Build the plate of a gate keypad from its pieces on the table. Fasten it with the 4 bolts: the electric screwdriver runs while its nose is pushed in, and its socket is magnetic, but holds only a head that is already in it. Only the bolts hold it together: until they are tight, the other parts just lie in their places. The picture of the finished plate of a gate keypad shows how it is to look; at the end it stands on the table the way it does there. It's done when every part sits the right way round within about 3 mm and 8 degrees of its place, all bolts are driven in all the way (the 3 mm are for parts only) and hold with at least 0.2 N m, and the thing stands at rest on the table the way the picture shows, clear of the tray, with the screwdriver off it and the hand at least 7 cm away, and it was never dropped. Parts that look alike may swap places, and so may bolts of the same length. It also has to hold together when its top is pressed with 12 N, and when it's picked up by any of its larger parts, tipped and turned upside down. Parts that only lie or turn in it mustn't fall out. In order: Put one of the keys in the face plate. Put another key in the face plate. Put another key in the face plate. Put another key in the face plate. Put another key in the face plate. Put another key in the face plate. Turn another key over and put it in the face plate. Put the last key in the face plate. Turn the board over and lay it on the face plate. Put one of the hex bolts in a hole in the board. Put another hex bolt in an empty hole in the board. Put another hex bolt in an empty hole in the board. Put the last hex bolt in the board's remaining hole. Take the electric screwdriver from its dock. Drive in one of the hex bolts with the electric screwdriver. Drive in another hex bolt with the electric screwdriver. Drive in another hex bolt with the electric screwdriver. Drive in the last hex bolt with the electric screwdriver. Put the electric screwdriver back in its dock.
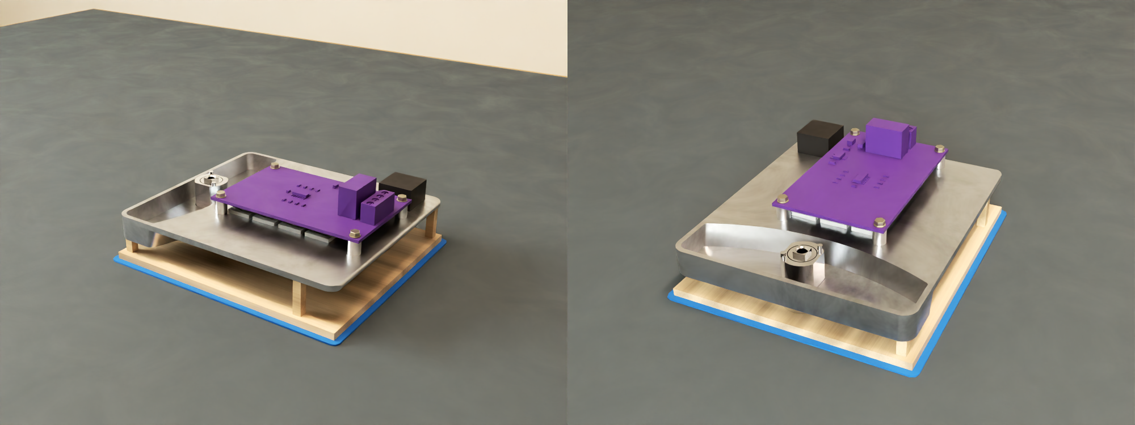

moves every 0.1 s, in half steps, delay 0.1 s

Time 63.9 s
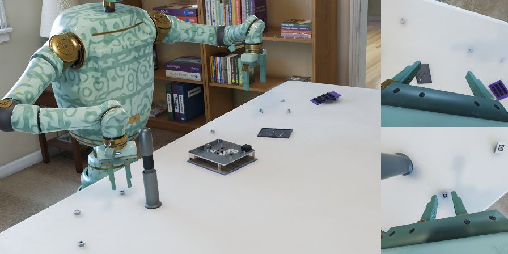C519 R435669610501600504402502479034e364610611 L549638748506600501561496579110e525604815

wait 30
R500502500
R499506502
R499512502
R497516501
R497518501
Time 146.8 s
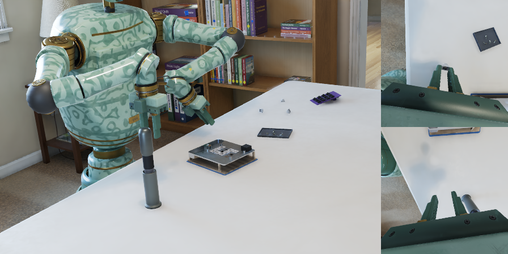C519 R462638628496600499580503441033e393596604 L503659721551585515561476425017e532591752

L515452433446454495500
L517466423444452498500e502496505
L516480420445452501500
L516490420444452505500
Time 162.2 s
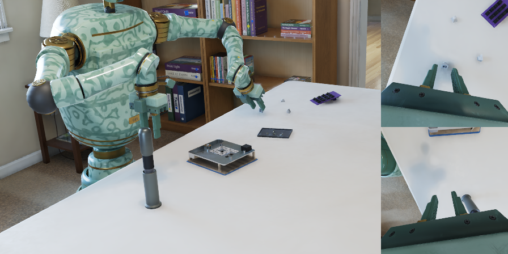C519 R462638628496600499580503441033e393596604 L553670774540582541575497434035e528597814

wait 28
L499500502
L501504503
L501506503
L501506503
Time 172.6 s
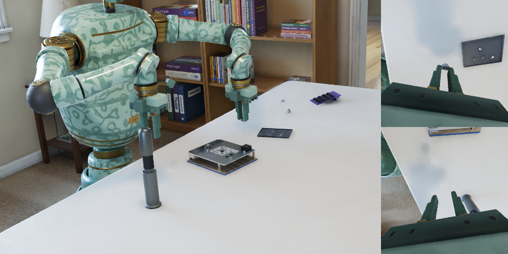C519 R462638628496600499580503441033e393596604 L531660715498600499572501431017e536600782

L465490403474502522500
L466490404474502520500
L466488404474502520500
L465488403474502520500
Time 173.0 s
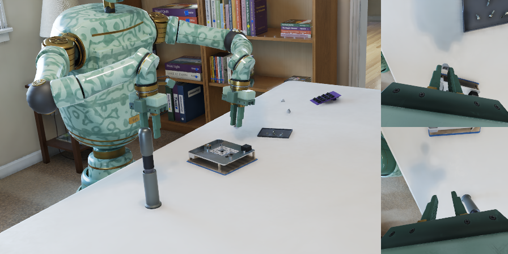C519 R462638628496600499580503441033e393596604 L524658695482597482571500429017e534605771

L466490406475502518500
L466494406478502517500
L464498409479502515500
L470506422482500512500
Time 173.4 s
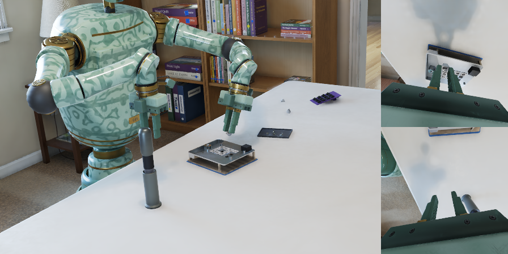C519 R462638628496600499580503441033e393596604 L516656675468589467569498428017e530610759

L476514438485500509500
L485518459490500504500
L491520479495500502500
L497514492
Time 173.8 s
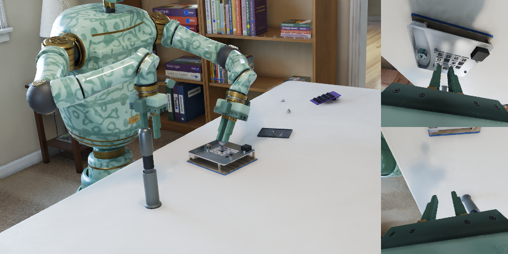C519 R462638628496600499580503441033e393596604 L512659663463584460569496428017e526614752

L499508497
hold
hold
hold
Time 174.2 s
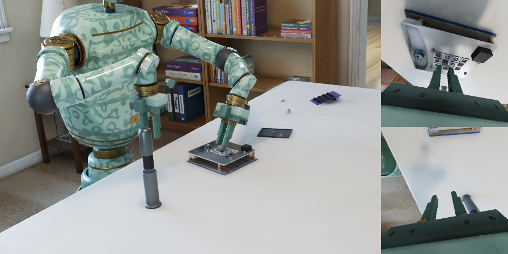C519 R462638628496600499580503441033e393596604 L512661663462583459569496428017e526615752

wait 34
L497502501
L497504501
L499506502
L500506500
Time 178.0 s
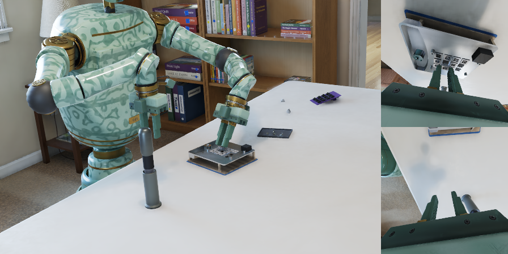C519 R462638628496600499580503441033e393596604 L511662663462583459569496428017e526615752

L500508500
L499508502
L499508502
L499506502
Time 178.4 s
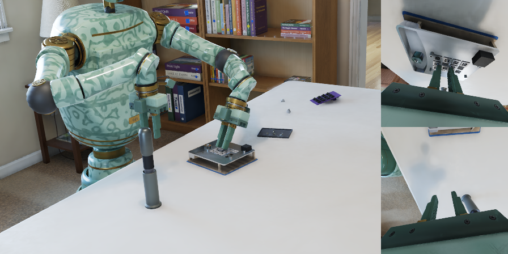C519 R462638628496600499580503441033e393596604 L512663663462583459569496428017e525616752

L497506501
L498506499
L499498502
hold
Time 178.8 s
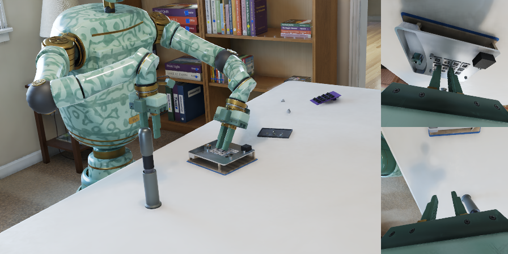C519 R462638628496600499580503441033e393596604 L511664663462583459569496428017e525617752

hold
hold
hold
hold
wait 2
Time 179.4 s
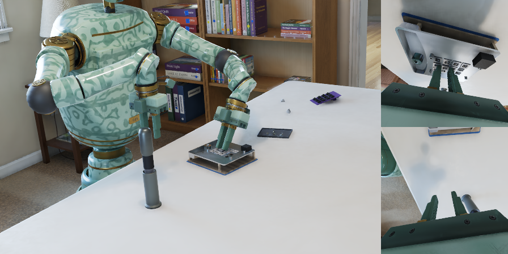C519 R462638628496600499580503441033e393596604 L511664663462583459569496428017e525617752

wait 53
L500500500498500499515
L500500500497500501506
hold
hold
L497498501
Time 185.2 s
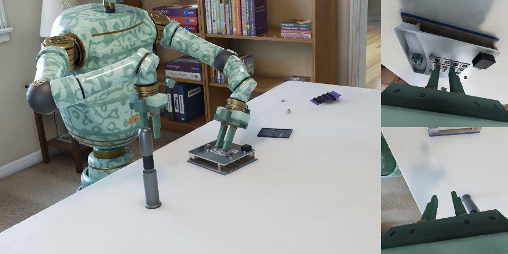C519 R462638628496600499580503441033e393596604 L512664663462583458569496428023e525617752

L497494501
L499488502
L505478513501498498500
L514472530501496498505
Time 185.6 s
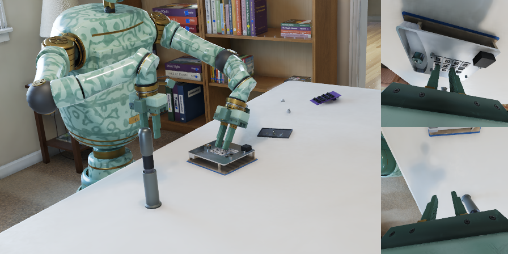C519 R462638628496600499580503441033e393596604 L511662663462583458569495428023e526616754

L528472557500492500500
L538478581500490500500
L543486594500488500500
L544494598500486500500
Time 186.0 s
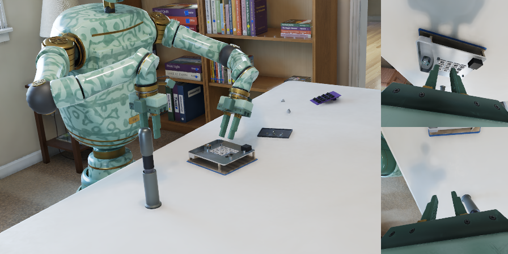C519 R462638628496600499580503441033e393596604 L518657677466583456574495433028e531614771

L543498600499486502500
L543500600499486502500
L545502601500486500500
L545502601500484500505
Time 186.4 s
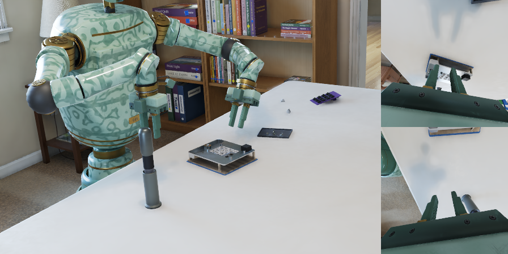C519 R462638628496600499580503441033e393596604 L529657700472583451582494443028e531611793

L547500600497484501500
L548500598497484501500
L547504600497484501500
L546506602497484501500
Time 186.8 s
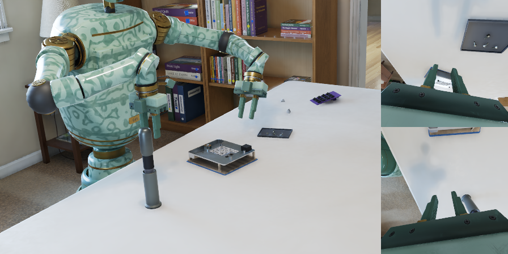C519 R462638628496600499580503441033e393596604 L538657719477582447588493452033e526606813

L546504602497482501500
L546502602497482501500
L546502602497482501500
L545502599497484501504
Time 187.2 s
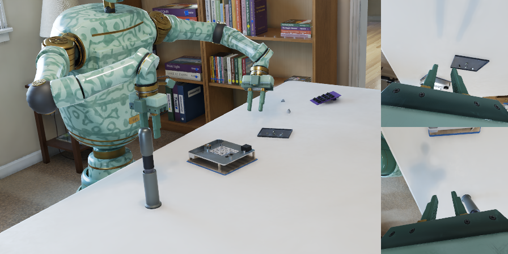C519 R462638628496600499580503441033e393596604 L548658741484580442593493464033e519599827

L547500600497484501500
L548502598497484501500
L545502599497482501500
L544502598497484501500
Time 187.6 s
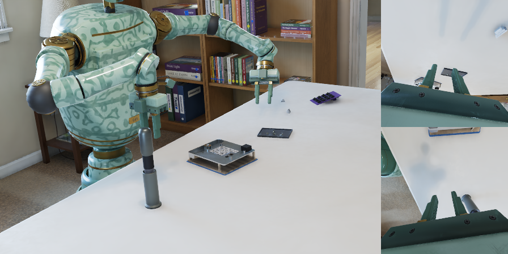C519 R462638628496600499580503441033e393596604 L559659762491579439597493476037e513591835

L546502597495484502500
L546504597495484502500
L545504599497484501503
L544504596497486501500
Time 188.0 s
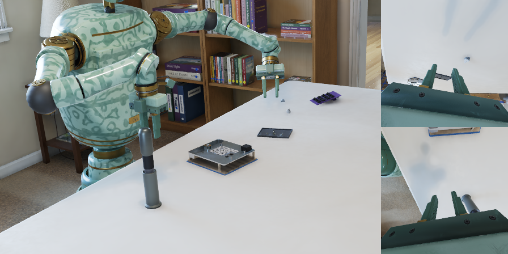C519 R462638628496600499580503441033e393596604 L569659783497576436599494489038e511589837

L535504582497488501495
L530506569497492501500
L527508565497492501500
L529518560497492501500e511554479
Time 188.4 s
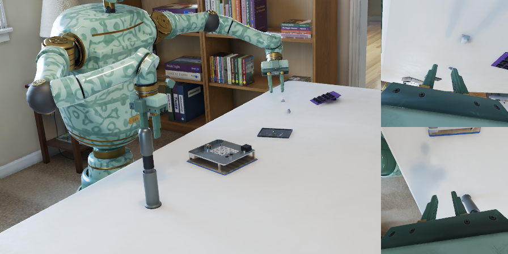C519 R462638628496600499580503441033e393596604 L578660802502574433600495497035e513594835

L528528557499490502500
L521532537499494502500e519558460
L513526516500496500500
L504520502
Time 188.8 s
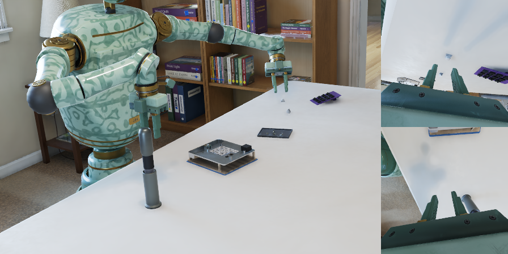C519 R462638628496600499580503441033e393596604 L582666810504573432600496502035e517605828

L503512497
L503506499500500500500
hold
hold
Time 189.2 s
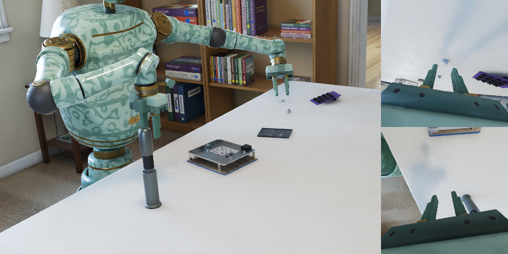C519 R462638628496600499580503441033e393596604 L583668810505574432600496503035e518607826

hold
hold
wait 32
L499504497500502500500e504510486
L499510493
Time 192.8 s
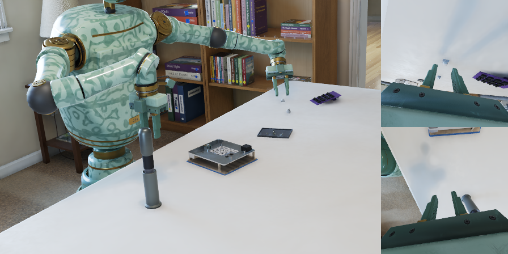C519 R462638628496600499580503441033e393596604 L583668810504574432600496502035e518608825

L499514493500504500500
L500514494500506500500
L500510494
L500506496
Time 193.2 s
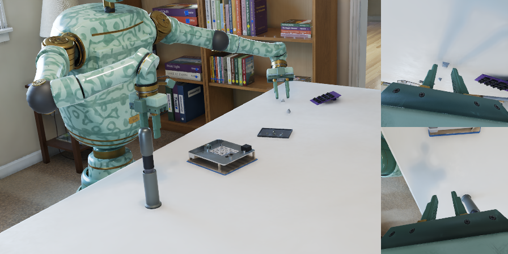C519 R462638628496600499580503441033e393596604 L583671809502573432600496499035e520610820

L498504499
Le503508493
Le503508493
Le502504496
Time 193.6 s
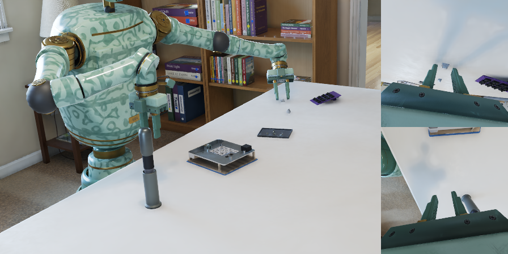C519 R462638628496600499580503441033e393596604 L583672808502573432600496499035e520611819

Le502500501
L500498500500502500496e502500501
L500498500
L500498500500500500496
